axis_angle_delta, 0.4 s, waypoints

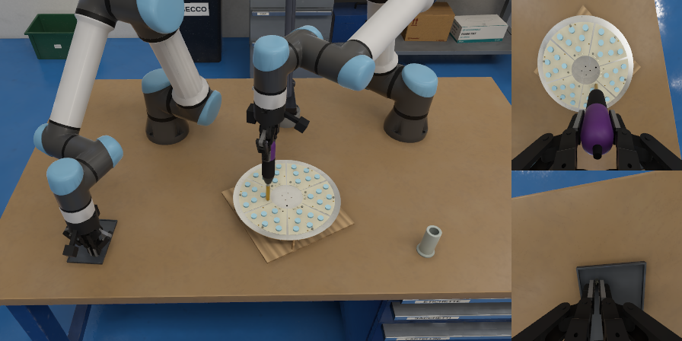R 580 -551 30, 0 -1 -100, -16 -99 1, 6. L 438 -85 253, 1 1 -100, 94 -35 1, 35. Camera 1305 -138 1034, -71 2 -70, 2 100 0

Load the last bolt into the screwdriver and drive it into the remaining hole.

right position: -0.2 0.1 0.7; rotation: 0.03 0.00 -1.00 1.0; gripper: 0.4
left position: 0.0 0.0 0.1; gripper: 2.5
